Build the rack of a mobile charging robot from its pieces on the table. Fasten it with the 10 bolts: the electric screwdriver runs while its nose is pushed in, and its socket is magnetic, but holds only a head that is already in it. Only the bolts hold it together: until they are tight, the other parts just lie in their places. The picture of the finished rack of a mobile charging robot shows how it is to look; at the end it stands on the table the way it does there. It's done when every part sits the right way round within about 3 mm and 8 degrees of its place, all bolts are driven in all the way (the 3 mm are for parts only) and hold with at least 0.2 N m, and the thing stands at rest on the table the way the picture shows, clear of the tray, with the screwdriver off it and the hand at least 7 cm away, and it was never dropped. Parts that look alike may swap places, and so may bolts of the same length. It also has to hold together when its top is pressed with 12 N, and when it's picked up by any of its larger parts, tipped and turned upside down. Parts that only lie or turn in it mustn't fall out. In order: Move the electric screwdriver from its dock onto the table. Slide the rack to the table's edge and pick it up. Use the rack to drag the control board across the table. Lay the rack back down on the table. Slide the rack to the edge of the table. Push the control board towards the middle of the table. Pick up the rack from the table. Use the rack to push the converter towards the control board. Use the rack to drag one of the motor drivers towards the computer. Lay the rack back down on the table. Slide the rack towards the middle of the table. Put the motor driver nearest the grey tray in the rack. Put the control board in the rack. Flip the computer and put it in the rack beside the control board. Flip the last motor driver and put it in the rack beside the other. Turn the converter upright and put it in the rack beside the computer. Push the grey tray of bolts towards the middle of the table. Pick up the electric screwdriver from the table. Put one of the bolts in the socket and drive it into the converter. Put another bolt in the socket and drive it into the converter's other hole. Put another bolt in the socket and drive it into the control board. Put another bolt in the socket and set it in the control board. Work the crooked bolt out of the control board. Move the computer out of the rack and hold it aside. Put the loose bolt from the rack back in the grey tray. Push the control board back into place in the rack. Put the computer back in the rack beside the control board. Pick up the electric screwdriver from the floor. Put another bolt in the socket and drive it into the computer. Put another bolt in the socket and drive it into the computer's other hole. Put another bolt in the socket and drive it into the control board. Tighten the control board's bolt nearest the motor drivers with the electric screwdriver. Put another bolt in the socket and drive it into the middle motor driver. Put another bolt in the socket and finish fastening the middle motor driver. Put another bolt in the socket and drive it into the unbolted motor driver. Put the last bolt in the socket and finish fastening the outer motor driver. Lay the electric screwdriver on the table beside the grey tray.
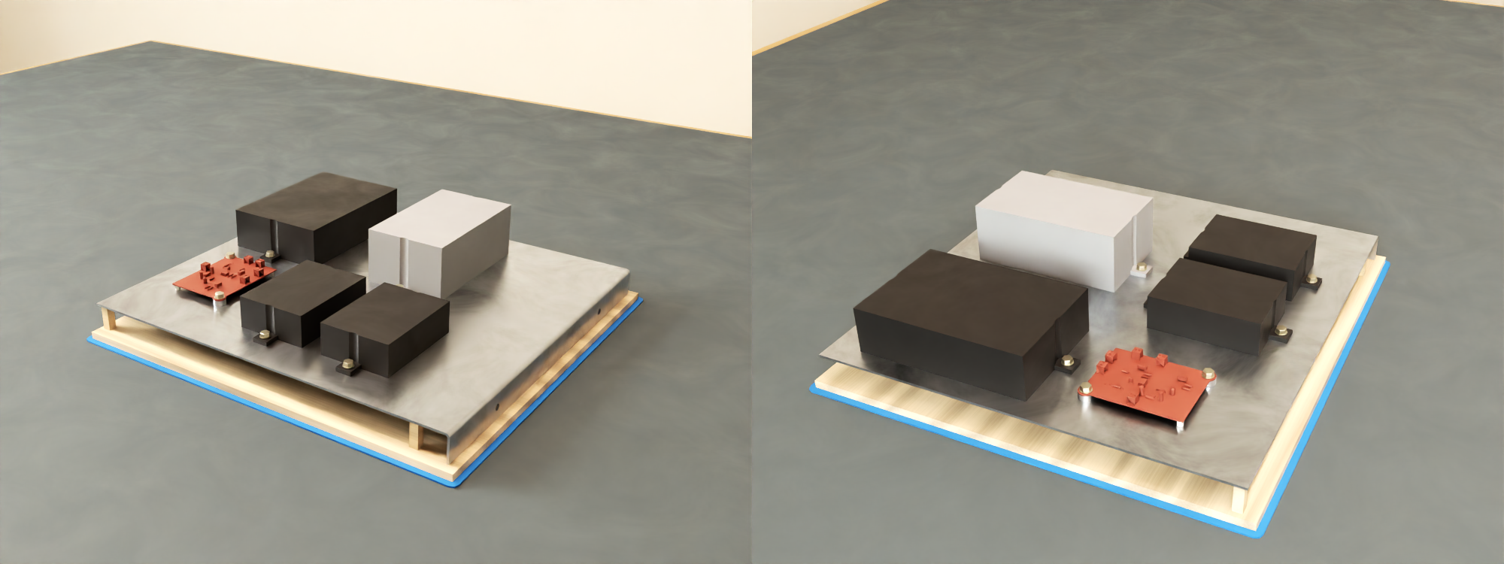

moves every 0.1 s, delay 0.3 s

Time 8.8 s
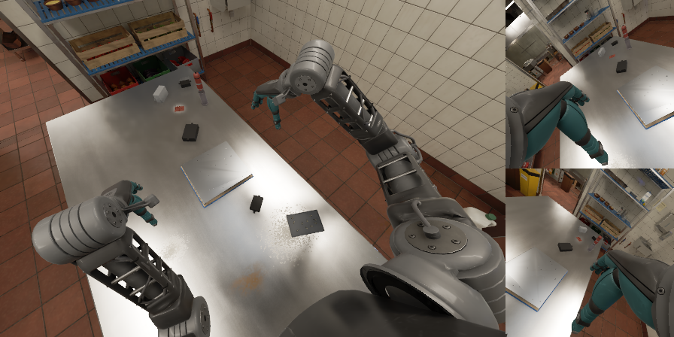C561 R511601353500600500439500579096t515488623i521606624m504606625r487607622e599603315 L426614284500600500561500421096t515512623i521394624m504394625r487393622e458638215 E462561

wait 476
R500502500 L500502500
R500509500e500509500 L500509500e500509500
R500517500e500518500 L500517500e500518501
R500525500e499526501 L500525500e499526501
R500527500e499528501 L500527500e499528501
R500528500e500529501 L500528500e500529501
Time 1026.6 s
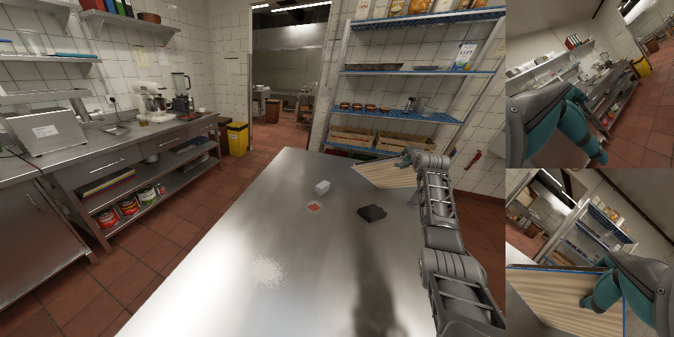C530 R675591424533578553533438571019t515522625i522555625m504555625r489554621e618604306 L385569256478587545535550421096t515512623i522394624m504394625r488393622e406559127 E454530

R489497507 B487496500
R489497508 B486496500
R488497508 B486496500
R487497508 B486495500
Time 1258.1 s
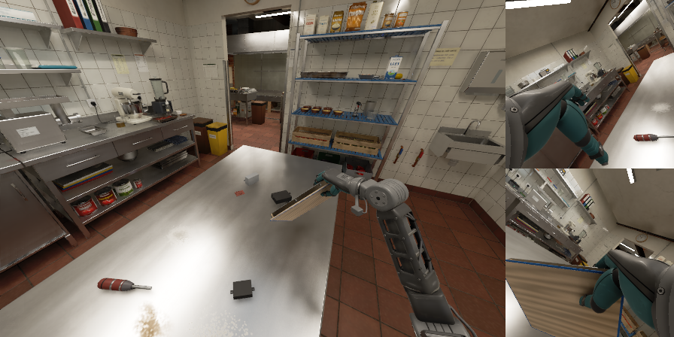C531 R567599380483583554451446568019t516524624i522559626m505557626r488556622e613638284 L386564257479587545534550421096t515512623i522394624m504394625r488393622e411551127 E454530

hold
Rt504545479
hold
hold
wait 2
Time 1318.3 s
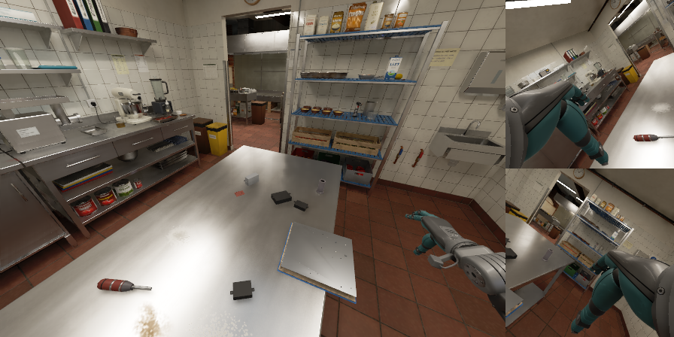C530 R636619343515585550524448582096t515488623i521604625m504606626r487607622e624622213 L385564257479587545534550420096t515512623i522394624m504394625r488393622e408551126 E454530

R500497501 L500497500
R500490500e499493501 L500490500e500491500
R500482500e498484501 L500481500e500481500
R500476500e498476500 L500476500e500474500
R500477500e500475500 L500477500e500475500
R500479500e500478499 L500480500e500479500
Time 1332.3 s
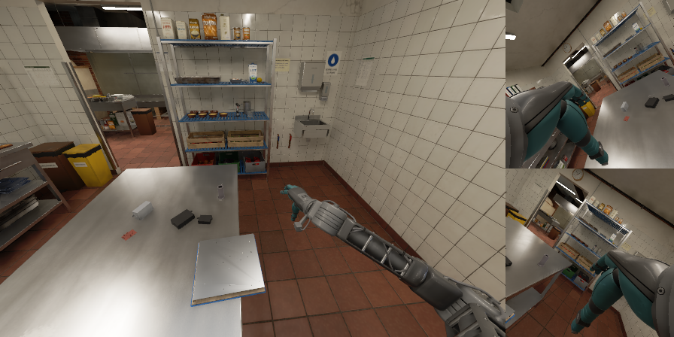C530 R537617383484585550473447581096t515488623i521604625m504606626r487607622e626617295 L387561257478586545536550422096t515512623i522394624m504394625r488393622e404602160 E454530

hold
hold
hold
hold
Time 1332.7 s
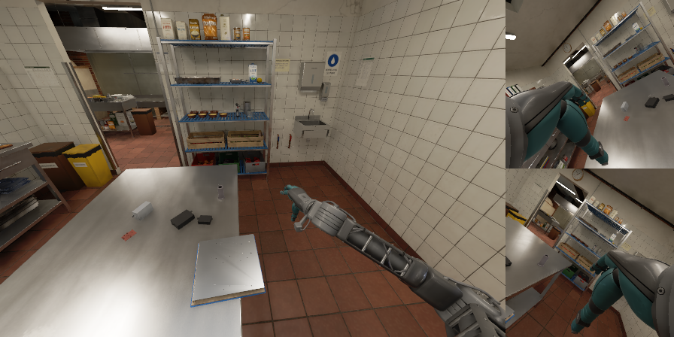C530 R537617383484585550473447581096t515488623i521604625m504606626r487607622e626617295 L387562257478586545536550422096t515512623i522394624m504394625r488393622e407609169 E454530

hold
hold
hold
hold
hold
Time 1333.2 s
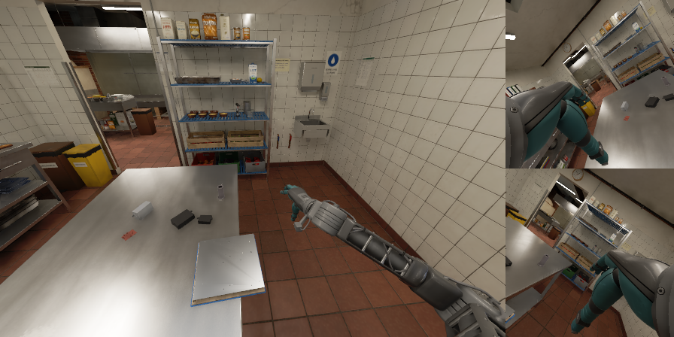C530 R537617383484585550473447581096t515488623i521604625m504606626r487607622e626617295 L387562257478586545536550421096t515512623i522394624m504394625r488393622e407609169 E454530

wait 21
R495500497500499500500 L500503500
R487500493500497500500 L500506500
R476499486500495500500 L500510500
R466498481500493500500 L500513500
R459497477500491500500e493486521 L500517500
R456498475499490500500 L500520500
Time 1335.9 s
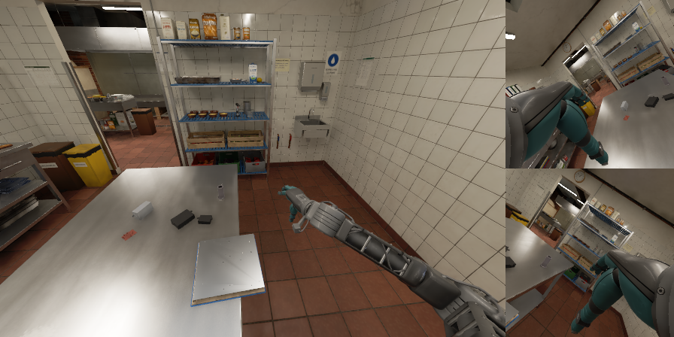C530 R533617381483585550471447580096t515488623i521604625m504606626r487607622e626617296 L387563257478587545536550421096t515512623i522394624m504394625r488393622e407610169 E454530

R456498475499490500500 L500524500500499499500
R456497475499490500500 L500526499
R456496476500490500500 L500526499
R457496477500490500500 L501525499
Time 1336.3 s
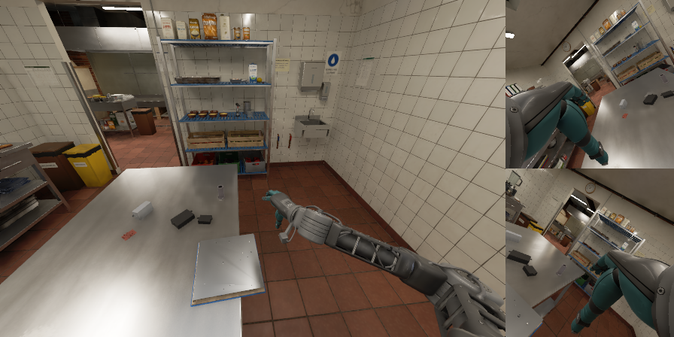C530 R517616372477585547461448576096t515488623i521604625m504606626r487607622e623612303 L387570257478587545536550421096t515512623i522394624m504394625r488393622e409614166 E454530

R458494477499489500500e473509518 L500525500
R458493476499487500500 L500525500
R458491475499485500500 L500525500500499500500
R461488478500484500500 L500525500
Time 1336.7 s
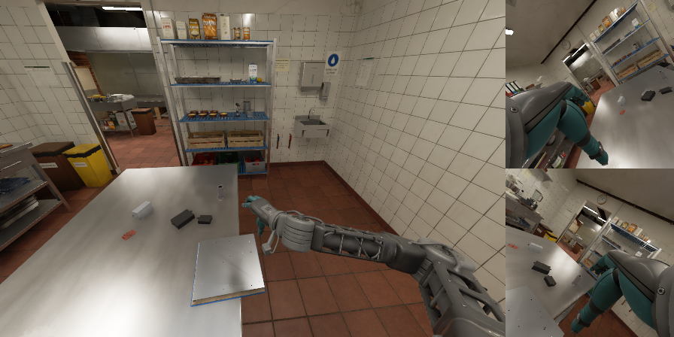C530 R499614361472585544451448570096t515488623i521604625m504606626r487607622e616603315 L388581257478587545537550422096t515512623i522394624m504394625r488393622e413621161 E454530

R466485482499483500500 L500524501
R471484484499482500500 L500522500
R476483486499481500500 L500518500
R481482489499482500500 L500515500
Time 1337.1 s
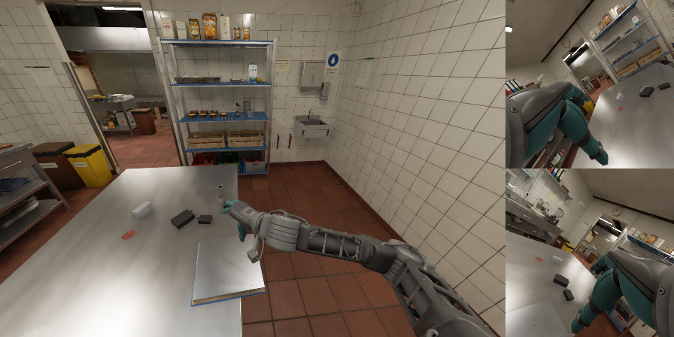C530 R482610351464586536437449559096t515488623i521604625m504606626r487607622e603611320 L388592257478587545538550422096t515512623i522394624m504394625r488393622e418627156 E454530

R487483493499485501500 L500511500
R491487496500489501500 L500508500
R495493498500493500500 L500505500
hold
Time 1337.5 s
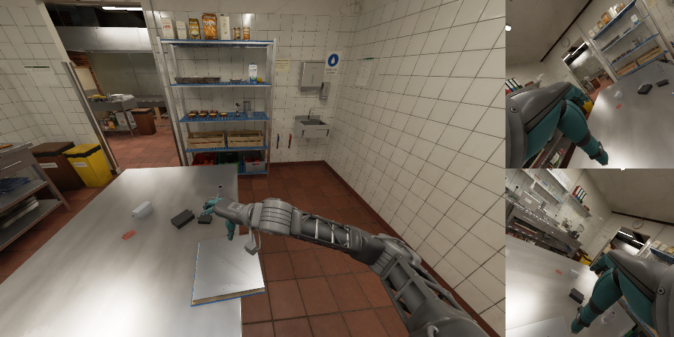C530 R472603346457587524424450541096t515488623i521604625m504606626r487607622e596610323 L387599257478587545538550422096t515512623i522394624m504394625r488393622e421630152 E454530

hold
hold
hold
R500500500
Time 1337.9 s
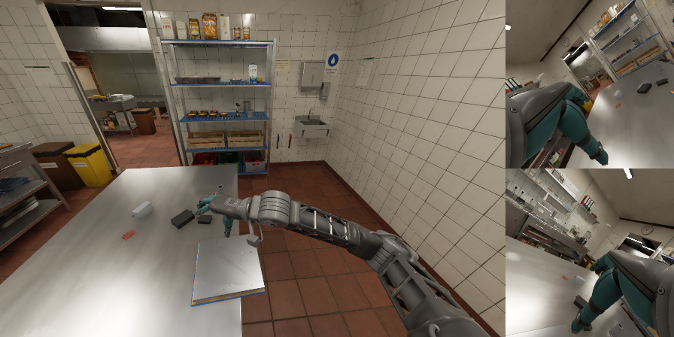C530 R470600345454587521421450535096t515488623i521604625m504606626r487607622e595608325 L387600257478587545538550422096t515512623i522394624m504394625r488393622e422631151 E454530

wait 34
B500500499
B500500492
B499500480
B499499466
B499498454
B499498444
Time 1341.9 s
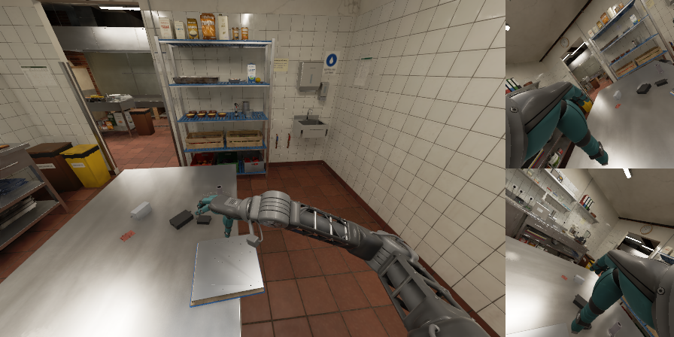C530 R471600345455587521421450535096t515488623i521604625m504606626r487607622e595608325 L388600258478587545537550422096t515512623i522394624m504394625r488393622e422631152 E454530

B498498435
B498498428
B498497423
B499497420
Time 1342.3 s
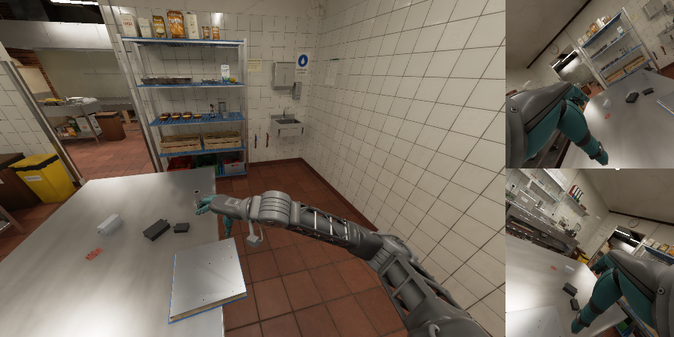C530 R474599343455587522422450538096t515488623i521604625m504606626r487607622e594607320 L387599259479587545535550421096t515512623i522394624m504394625r488393622e419630149 E454530

B499497419
B499497420
B499497424
B499497430
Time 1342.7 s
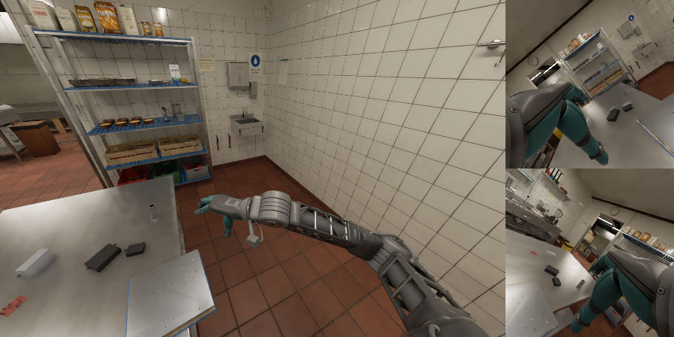C531 R473603343455587523423450539096t515488623i521604625m504606626r487607622e592612319 L385604260480587546534550420096t515512623i522394624m504394625r488393622e416634149 E454530

B499497438
B500498448
B500498459
B500499471
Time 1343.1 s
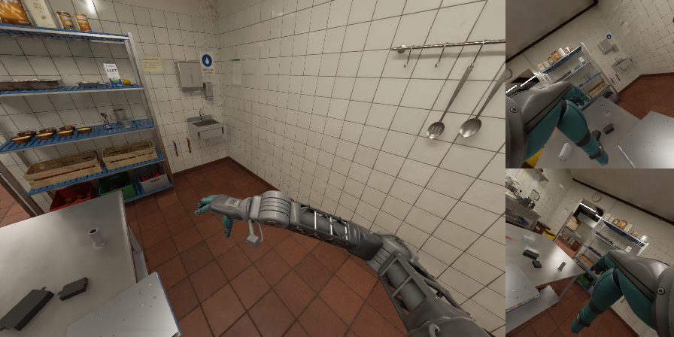C531 R471602343455587522422450537096t515488623i521604625m504606626r487607622e592611320 L386603258479587545536550421096t515512623i522394624m504394625r488393622e418633148 E454530

B500499484
hold
hold
hold
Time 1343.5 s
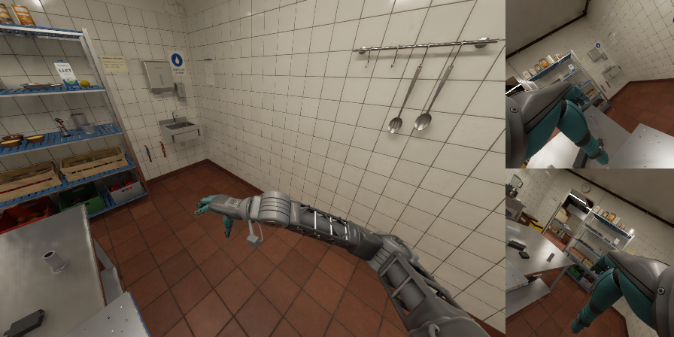C530 R470602341455587521422450536096t515488623i521604625m504606626r487607622e593611319 L385603256478587545536550421096t515512623i522394624m504394625r488393622e418633148 E454530

hold
hold
hold
hold
hold
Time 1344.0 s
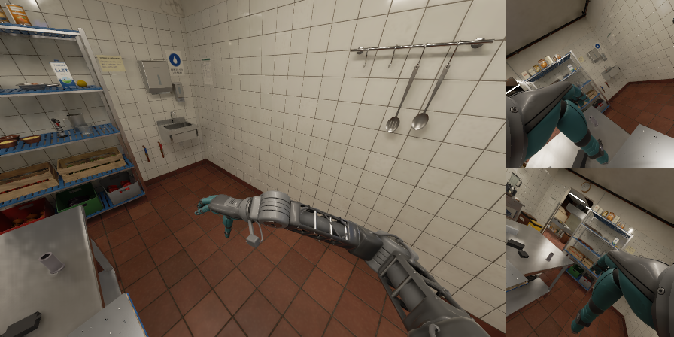C530 R469602341455587521421450536096t515488623i521604625m504606626r487607622e593611319 L385603255478587545537550422096t515512623i522394624m504394625r488393622e418633148 E454530

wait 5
E506502
E525509
E556519
E591532
E621543
E642551
E650554
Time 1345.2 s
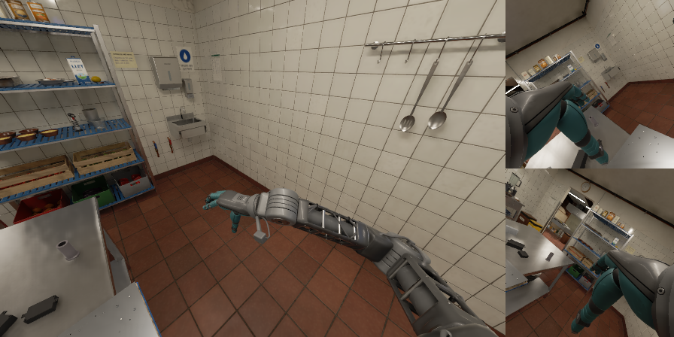C532 R475602342456587523423450540096t515488623i521604625m504606626r487607622e598610314 L387602259480587546533550420096t515512623i522394624m504394625r488393622e415633152 E459532

E646552
E629546
E601536
E565523
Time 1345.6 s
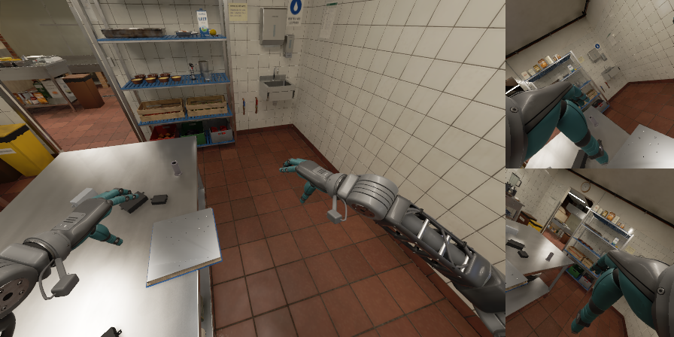C542 R530600342472587542451450571096t515488623i521604625m504606626r487607622e625608260 L413600312505587550491550414096t515512623i522394624m504394625r488393622e387631204 E490543

hold
hold
hold
hold
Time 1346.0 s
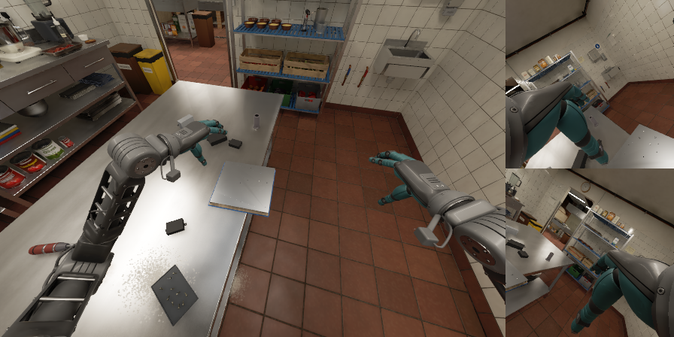C551 R585594315496587550492450586096t515488623i521604625m504606626r487607622e627602197 L468594346528587541450550429096t515512623i522394624m504394625r488393622e392625265 E517553

hold
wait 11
L503503500500502501500
L506507500499504503500
L512513501498508506500
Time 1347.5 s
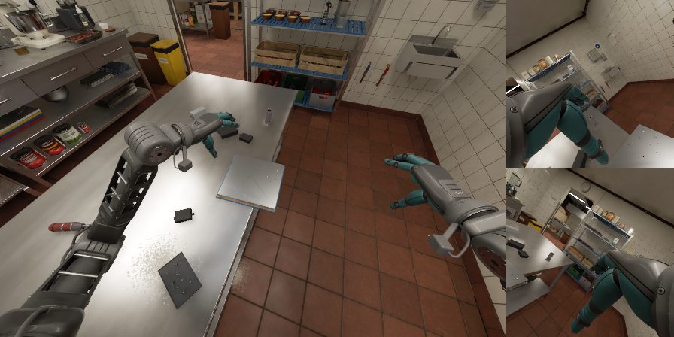C554 R590594308500587550499450587096t515488623i521604625m504606626r487607622e623602187 L477594348531587539445550433096t515512623i522394624m504394625r488393622e394625273 E520553

L517518502497512509500
L520522502497514510500
L521523501497515510500
L522524501496515510500
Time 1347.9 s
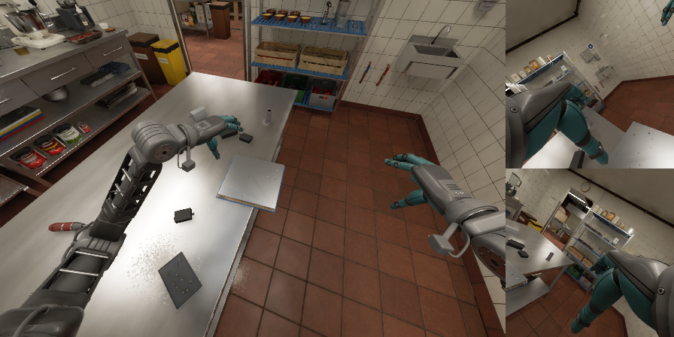C554 R590594308500587550499450587096t515488623i521604625m504606626r487607622e623602187 L480598348529589535437545437096t515512623i522394624m504394625r488393622e395624274 E520553

L522524501496515511500
L522524502497515511500
L522524502497516511500
L522524501497515510500
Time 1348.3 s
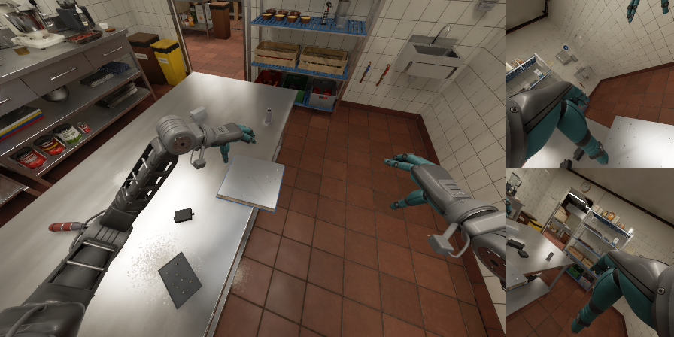C554 R590594308500587550499450587096t515488623i521604625m504606626r487607622e623602187 L488608349522594524419531451096t515512623i522394624m504394625r488393622e399621280 E520553

L522524501496515510500
L522524501496515511500
L522524502497515511500
L523524501497515510500
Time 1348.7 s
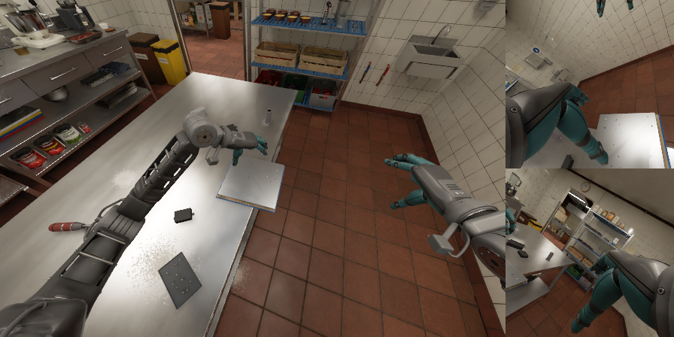C554 R590594308500587550499450587096t515488623i521604625m504606626r487607622e623602187 L497618349511598516406516469096t515512623i522394624m504394625r488393622e407618286 E520553

L523524501497515510500
L523524500497515511500
L522525500497515511500
L521525500497515511500
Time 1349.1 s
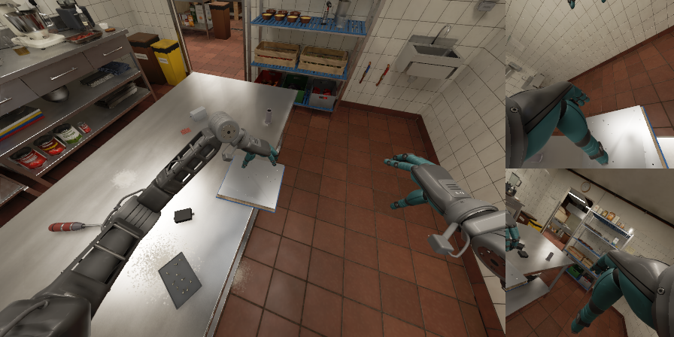C554 R590594308500587550499450587096t515488623i521604625m504606626r487607622e623602187 L506628349499599510401500490096t515512623i522394624m504394625r488393622e418615291 E520553

L521526500497515510500
L519527501497513509500
L515530500498511508500
L510533500499507505500
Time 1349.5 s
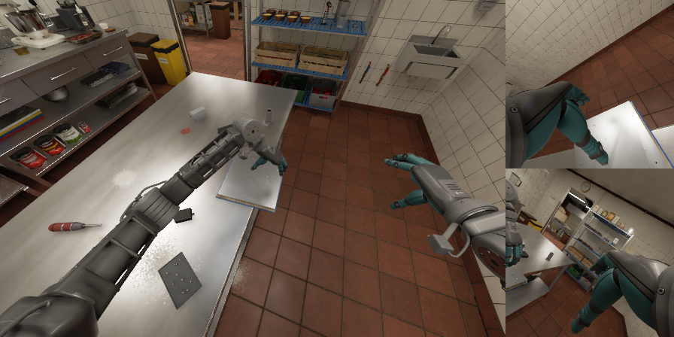C554 R590594308500587550499450587096t515488623i521604625m504606626r487607622e623602187 L514638349485599507402484512096t515512623i522394624m504394625r488393622e432610295 E520553

L506536500
L502534500
L500527500
L500516500
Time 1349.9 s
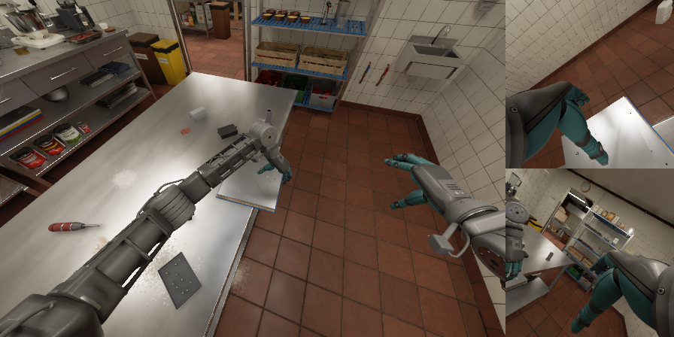C554 R590594308500587550499450587096t515488623i521604625m504606626r487607622e623602187 L520651350477597507406476526096t515512623i522394624m504394625r488393622e444607296 E520553

L500507500
hold
hold
hold
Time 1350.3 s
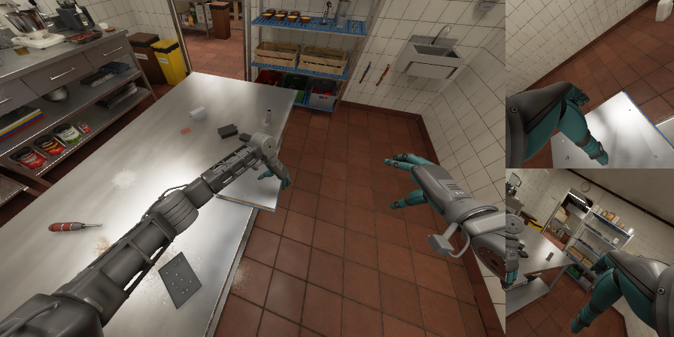C554 R590594308500587550499450587096t515488623i521604625m504606626r487607622e623602187 L520661349477597507406476526096t515512623i522394624m504394625r488393622e446610294 E520553

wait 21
L500503500
L500512500
L499521500
L498526500
L496524501
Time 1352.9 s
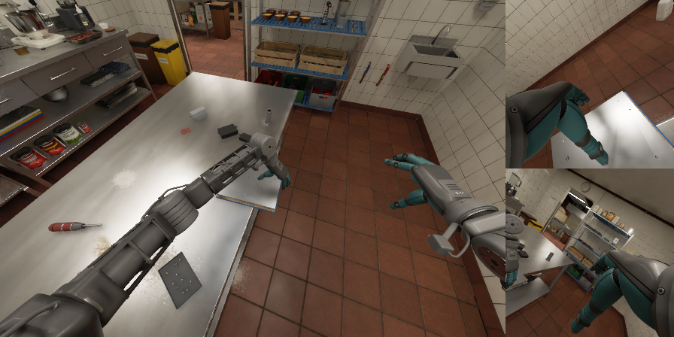C554 R590594308500587550499450587096t515488623i521604625m504606626r487607622e623602187 L520661350477597507406476525096t515512623i522394624m504394625r488393622e446610294 E520553

L490515503
L485506505
L482501506
L481501506i499502501
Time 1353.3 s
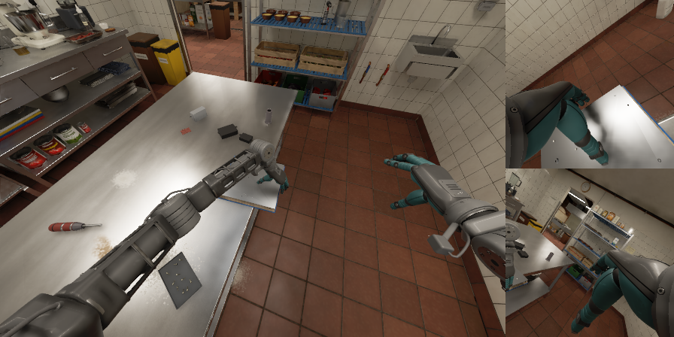C554 R590594308500587550499450587096t515488623i521604625m504606626r487607622e623602187 L519670350477597507406476525096t515512623i522394624m504394625r488393622e447612292 E520553

L478501508i499506502
L474501510i499510504m500504501r500506501
L469501512i500514506m500508502r500509502
L465501514i500519508m500512503r500513504
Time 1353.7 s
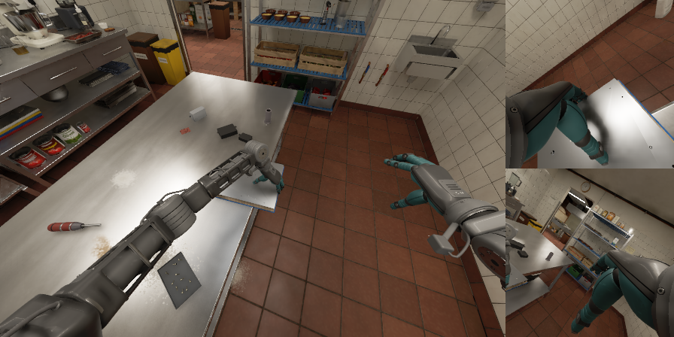C554 R591594308500587550499450587096t515488623i521604625m504606626r487607622e623602187 L515672351478597507406477526096t515512623i521387621m504390625r487389621e443614292 E520553

L464501514i500522508m500514502r501515504
L465501513i499523508m500514502r501516505
L465501513i499525508m500515502r501517505
L464500514i500525508m500514502r501516504
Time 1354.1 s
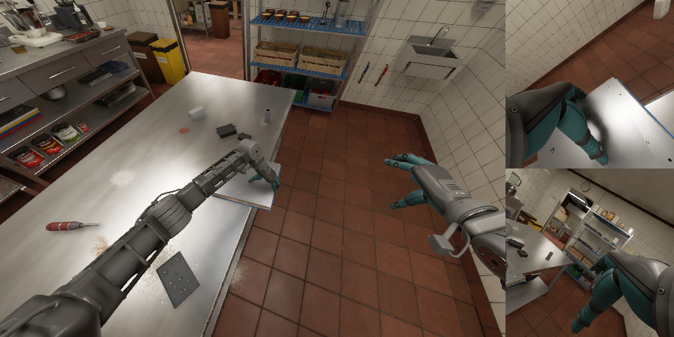C553 R591593309500587550499450587096t515488623i521604625m504606626r487607622e623602188 L510671354479598506406478527096t515512623i521383619m504386624r487385618e439614293 E520553

L464500514i500525508m501514502r501516504
L465501514i500525507r500515503
L465501513i499524506
L465501513i499523506m500508501r500511502
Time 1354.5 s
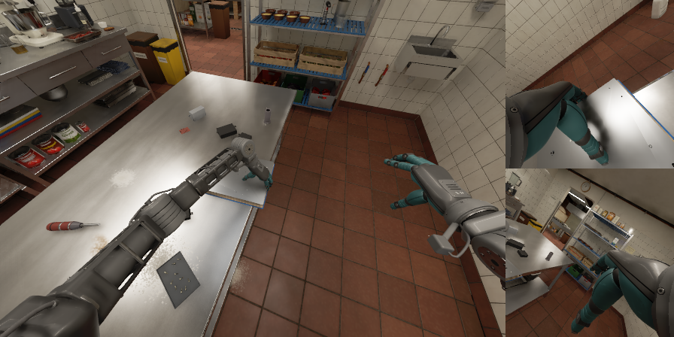C553 R591593309500587550499450587096t515488623i521604625m504606626r487607622e623602188 L503671356479598507406478527096t515512623i521388622m504392625r487391621e435614294 E520553

L464502513
L464502513m500505500r501508502
L464501513m500504500r501507502
L463501514m500503500r501507502
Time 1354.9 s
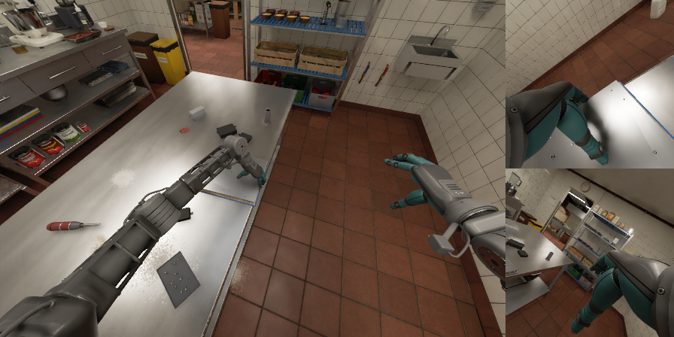C553 R591593309500587550499450587096t515488623i521604625m504606626r487607622e623602188 L496671359479598506406478527096t515512623i521395624m504398626r487397622e431614294 E520553

L463501514m500503500r500507502
L463501513r500507501
L463501513i499523505m500503500
L463501513i499524505
